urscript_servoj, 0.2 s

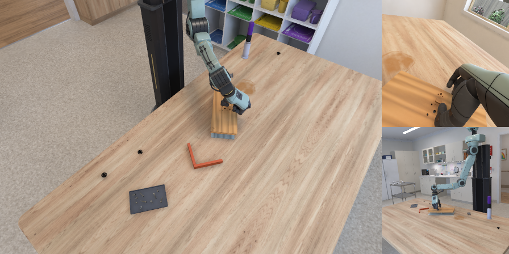R joints 37 18 73 29 -90 -61, 516 -195 74, -27 12 -95, 85 49 -18, 31, tips 21 22 131, 21 91 132, 8 53 89, -13 48 80. Torso joints 763. Base. Camera 870 -972 945, -39 49 -78, 78 63 0
servoj([0.6403, 0.3084, 1.2818, 0.5067, -1.5789, -1.0567])
rq_move(187)
set_thumb([0.021, 0.022, 0.131])
set_index([0.021, 0.091, 0.132])
set_middle([0.008, 0.053, 0.089])
set_ring([-0.013, 0.048, 0.080])
set_torso([0.763])
set_base([0.000, 0.000, 0.0000])

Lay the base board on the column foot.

servoj([0.6477, 0.3264, 1.2706, 0.5068, -1.5893, -1.0587])
rq_move(186)
set_thumb([0.021, 0.021, 0.131])
set_ring([-0.013, 0.048, 0.079])
set_base([0.000, 0.000, 0.0001])
